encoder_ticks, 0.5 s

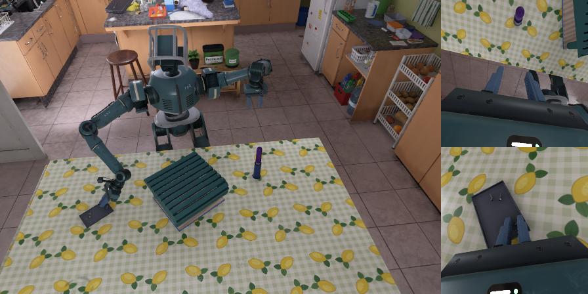R joints 76 62 -109 92 -140 84 128, 455 -517 19, 12 -71 -70, -99 -16 0, 13. L joints 136 63 -103 97 -65 115 26, 389 352 404, 0 0 -100, -18 -98 0, 46. Torso joints 350. Base. Camera 1496 -163 1283, -69 20 -70, 30 95 -2
2912,2755,810,3093,455,3003,3506,13,3596,2766,876,3147,1303,3360,2346,46,350,0,0,2048

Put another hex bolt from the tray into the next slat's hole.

2913,2756,811,3094,456,3003,3504,0,3596,2766,876,3146,1303,3361,2346,46,350,0,0,2048
